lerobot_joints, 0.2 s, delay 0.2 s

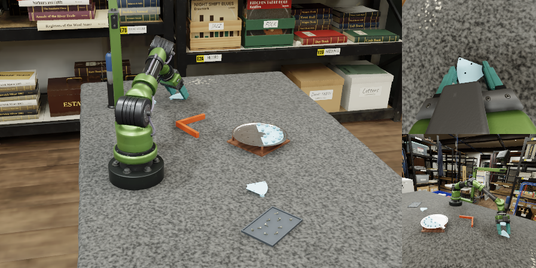R joints -63 65 26 58 -80 51 60, 243 632 781, 46 37 -81, 63 -77 0, 62. Camera -90 -1337 1534, 19 88 -43, 98 -21 1
{"j1.pos": -63.4, "j2.pos": 65.4, "j3.pos": 25.6, "j4.pos": 57.9, "j5.pos": -79.5, "j6.pos": 50.7, "j7.pos": 60.2, "grip.pos": 66}

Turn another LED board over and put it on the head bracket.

{"j1.pos": -61.7, "j2.pos": 63.6, "j3.pos": 28.6, "j4.pos": 59.7, "j5.pos": -82.2, "j6.pos": 53.1, "j7.pos": 60.3, "grip.pos": 63}
